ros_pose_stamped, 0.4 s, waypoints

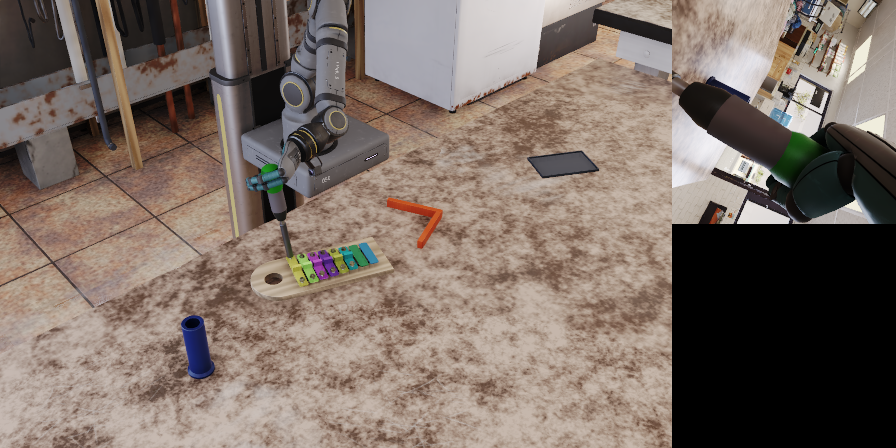R 363 -387 207, -45 -84 -30, 83 -52 20, 0, tips 12 37 101, 17 40 103, 4 36 101. Base. Camera 1393 -1051 967, -62 53 -58, 66 75 -3
pose: {position: {x: 0.3632, y: -0.3874, z: 0.2074}, orientation: {x: 0.732, y: 0.340, z: -0.473, w: 0.354}}
gripper: {position: 0.0000}
thumb: {thumb_x: 0.0121, thumb_y: 0.0366, thumb_z: 0.1010}
index: {index_x: 0.0175, index_y: 0.0403, index_z: 0.1029}
middle: {middle_x: 0.0037, middle_y: 0.0360, middle_z: 0.1007}
base: {forward: 0.0000, left: 0.0000, turn_left: 0.000}

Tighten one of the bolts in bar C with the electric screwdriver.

pose: {position: {x: 0.3644, y: -0.3864, z: 0.2090}, orientation: {x: 0.728, y: 0.339, z: -0.477, w: 0.356}}
thumb: {thumb_x: 0.0171, thumb_y: 0.0554, thumb_z: 0.0924}
index: {index_x: 0.0156, index_y: 0.0173, index_z: 0.0879}
middle: {middle_x: 0.0040, middle_y: 0.0348, middle_z: 0.0993}
